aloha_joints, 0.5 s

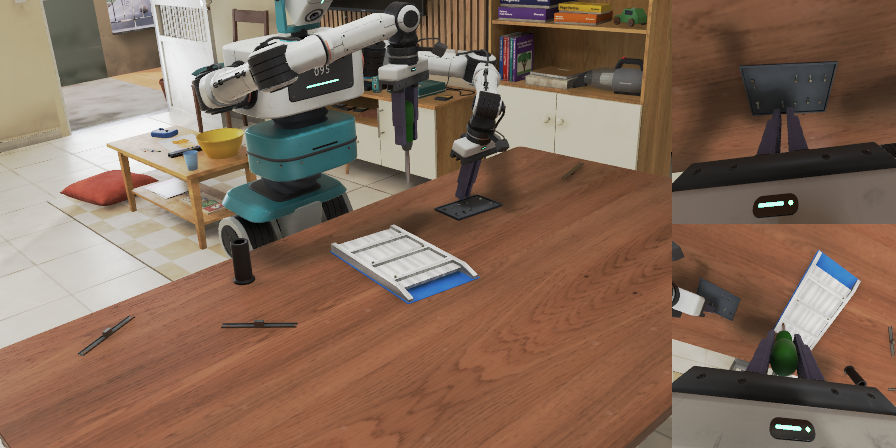R joints 107 10 -83 86 -74 101 -113, 421 10 259, 0 0 -100, 21 -98 0, 35. L joints 70 57 -82 107 91 -97 -131, 353 276 31, -31 1 -95, -3 -100 0, 11. Torso joints 302. Base. Camera 1553 -1097 722, -73 57 -39, 64 77 -7
[1.230, 0.989, -1.429, 1.866, 1.589, -1.700, -2.293, 0.09, 1.860, 0.172, -1.447, 1.501, -1.290, 1.757, -1.979, 0.27, 0.302, 0.000, 0.000, 0.000]

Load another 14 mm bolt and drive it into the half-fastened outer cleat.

[1.210, 0.982, -1.439, 1.855, 1.567, -1.681, -2.308, 0.09, 1.862, 0.171, -1.447, 1.499, -1.288, 1.759, -1.980, 0.00, 0.302, 0.000, 0.000, 0.000]
